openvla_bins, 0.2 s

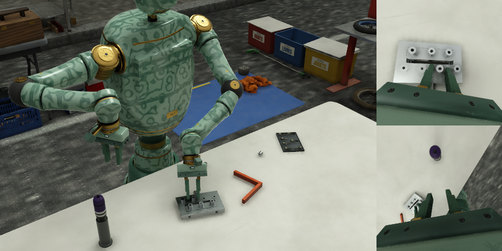R -244 110 1398, 1 85 53, -94 -18 30, 32. L 18 265 1619, 5 100 -2, -100 4 -5, 27. Base. Camera 1132, -1 -84 -54

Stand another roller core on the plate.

128 128 128 128 128 128 74 128 128 128 128 128 128 70 128 128 128
